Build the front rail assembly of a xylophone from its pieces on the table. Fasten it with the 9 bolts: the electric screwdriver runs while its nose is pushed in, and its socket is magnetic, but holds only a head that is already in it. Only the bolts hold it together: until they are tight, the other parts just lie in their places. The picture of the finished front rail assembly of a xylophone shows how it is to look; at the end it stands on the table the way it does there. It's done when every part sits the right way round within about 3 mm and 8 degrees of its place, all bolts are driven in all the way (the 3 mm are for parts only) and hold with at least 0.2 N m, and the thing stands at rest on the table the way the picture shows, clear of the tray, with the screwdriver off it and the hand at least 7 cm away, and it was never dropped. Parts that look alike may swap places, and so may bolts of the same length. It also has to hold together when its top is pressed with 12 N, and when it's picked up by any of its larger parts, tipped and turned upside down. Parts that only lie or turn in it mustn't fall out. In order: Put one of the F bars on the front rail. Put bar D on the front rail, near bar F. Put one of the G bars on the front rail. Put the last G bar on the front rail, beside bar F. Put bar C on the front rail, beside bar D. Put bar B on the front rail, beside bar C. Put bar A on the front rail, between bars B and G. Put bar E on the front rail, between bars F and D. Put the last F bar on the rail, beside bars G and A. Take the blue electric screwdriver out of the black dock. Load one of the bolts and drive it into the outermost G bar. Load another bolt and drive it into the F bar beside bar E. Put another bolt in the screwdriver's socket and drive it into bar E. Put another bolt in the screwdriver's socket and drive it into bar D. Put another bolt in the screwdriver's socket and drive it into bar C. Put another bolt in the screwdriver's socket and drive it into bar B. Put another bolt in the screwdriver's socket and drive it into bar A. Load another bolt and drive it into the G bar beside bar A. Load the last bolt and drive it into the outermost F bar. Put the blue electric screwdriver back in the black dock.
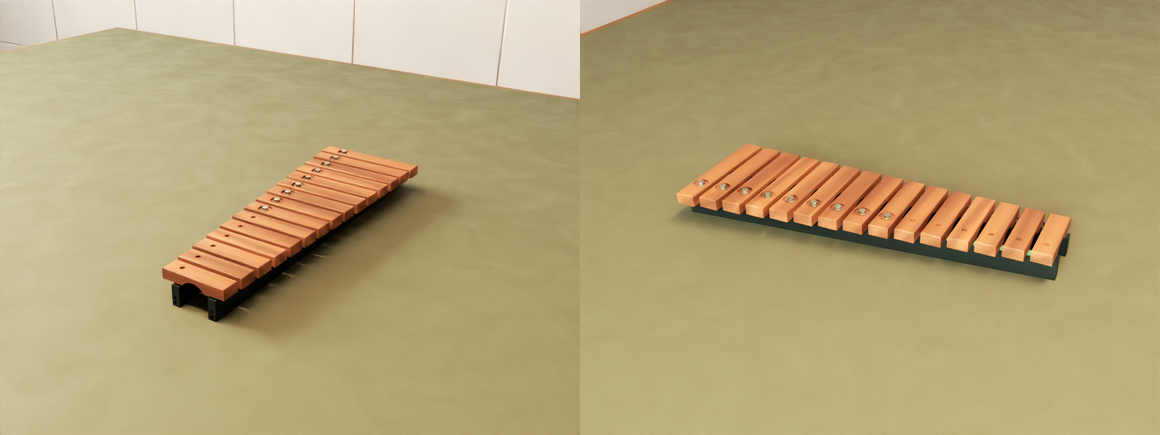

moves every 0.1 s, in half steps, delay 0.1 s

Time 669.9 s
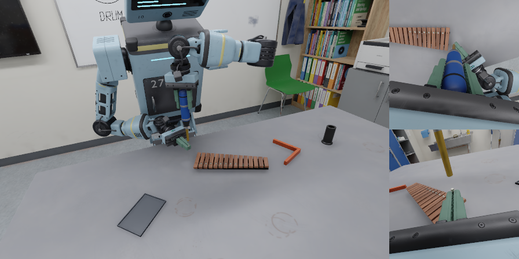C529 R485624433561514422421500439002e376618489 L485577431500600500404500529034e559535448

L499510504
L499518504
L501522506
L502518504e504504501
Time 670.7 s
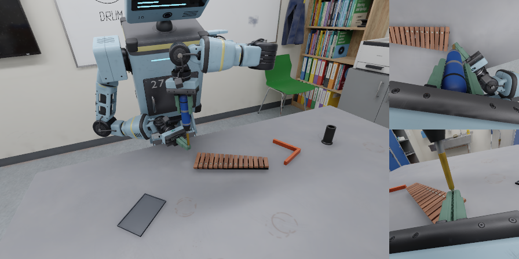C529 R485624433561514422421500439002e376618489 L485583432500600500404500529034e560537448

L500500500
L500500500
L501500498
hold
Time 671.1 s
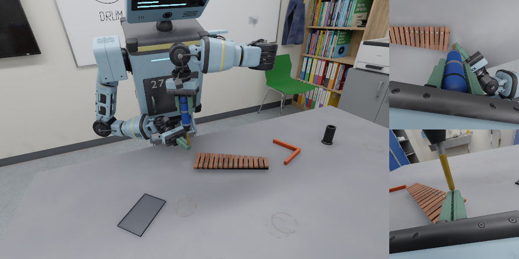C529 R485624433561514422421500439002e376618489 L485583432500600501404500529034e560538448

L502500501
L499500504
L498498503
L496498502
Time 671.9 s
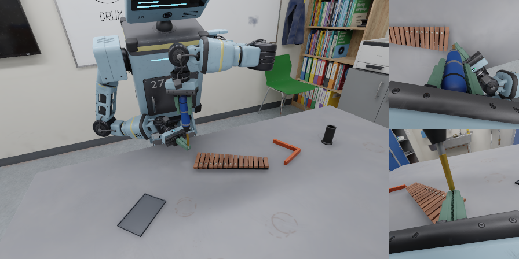C529 R485624433561514422421500439002e376618489 L484583432501600501404500529034e559538448

hold
hold
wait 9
L500504500
L500508503
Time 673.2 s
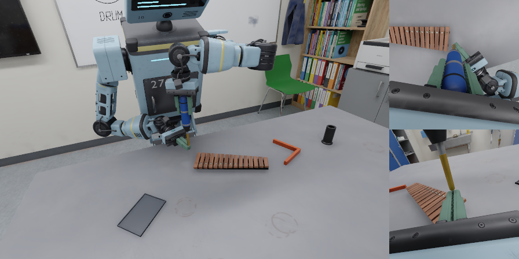C529 R485624433560514422421500439002e376618489 L485583432501600501404500529034e559538448

L500510503
L499510502
hold
hold
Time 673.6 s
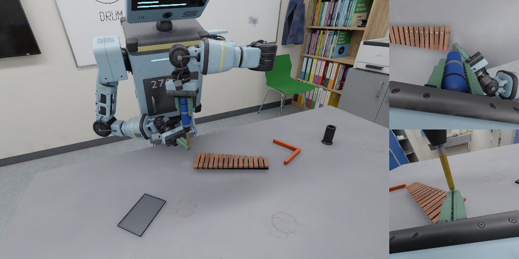C529 R485625433560515422421500439002e376618489 L485584432501600501404500529034e559538448

L500500500
L500496500
L500496500
L499496502
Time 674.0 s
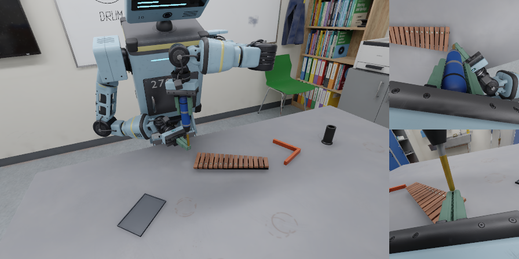C529 R485624433561514422421500439002e376618489 L485583432501600501404501529034e559538448

hold
hold
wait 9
L500502500
L500506500
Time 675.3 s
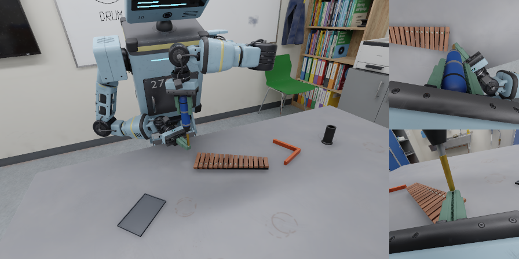C529 R485624433561514422421500439002e376618489 L485583433501600500404501529034e559538448

L500510500
L500512500
hold
hold
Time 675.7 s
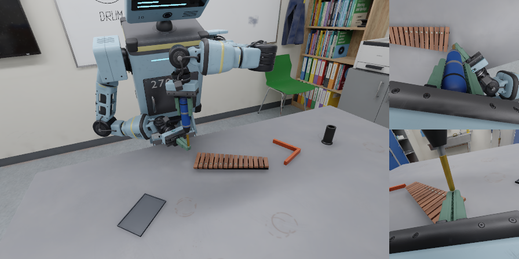C529 R485625433560514422421500439002e376618489 L485585432501600500404501529034e559539448

L500500500
L499494502
L499492502
L499494502
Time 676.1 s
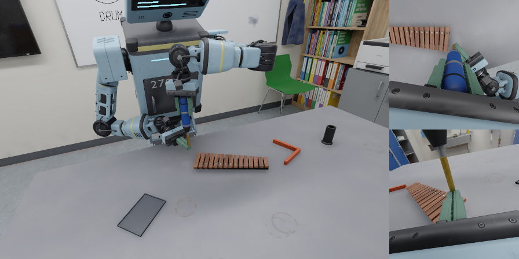C529 R485624433561514422421500439001e376618489 L485584433501600500404501529034e559538448

hold
hold
hold
hold
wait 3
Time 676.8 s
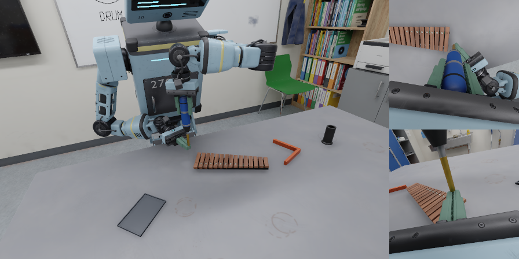C529 R485624433561514422421500439001e376618489 L485584433501600500404501529034e559538448

hold
hold
hold
hold
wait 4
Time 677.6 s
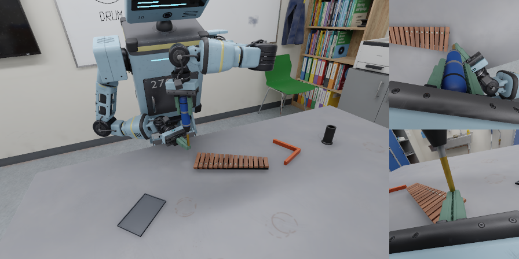C529 R485624433561514422421500439001e376618489 L485584433501600500404501529034e559538448

R500502500500500500514
hold
hold
hold
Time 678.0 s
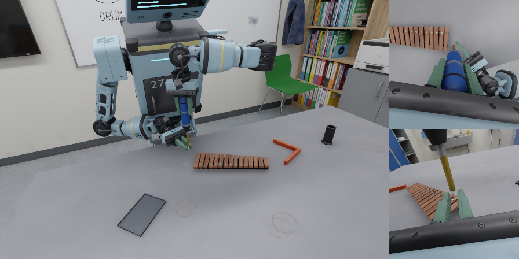C529 R485624433561514422421500439015e376618489 L485584433500600500404500529034e559538448

hold
Re498498479
Re494496456
Re494496446
Re495496445
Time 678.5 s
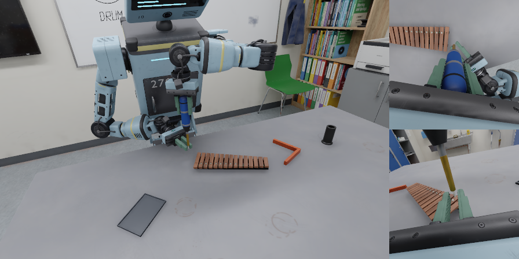C529 R485624433561513422421500439015e375618481 L485584433500600500404500529034e559538448

Re497494449
R498500503 L500496500
R495500506
R492498511 L501500498
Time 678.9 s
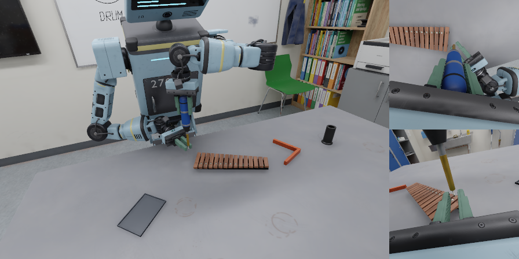C529 R485624434561514422421500439015e374617475 L485583432500600500404500529034e559538448

R489496515502500501500 L502500497
R490496517505500504500 L509504491
R492498519510500507500e495498504 L515508483
R496500519517500515500 L519514477
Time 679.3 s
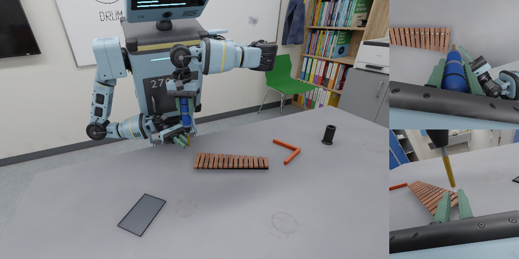C529 R483624437560518422421501439015e372616477 L486585431500600501404500529034e561539449

R502502518523500519493 L523518472
R508504516529500521500 L523522475
R512506511531500525493 L519524477
R511506508530500524500 L512526484
